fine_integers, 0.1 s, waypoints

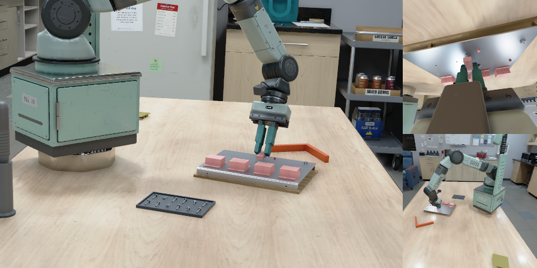R 327 347 54, 22 -45 -87, 90 43 0, 15. Camera 1439 -890 502, -71 66 -24, 67 74 4
32677,34659,5428,14279,22629,-3771,1493

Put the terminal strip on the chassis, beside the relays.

32694,34726,4822,14271,22616,-3732,710
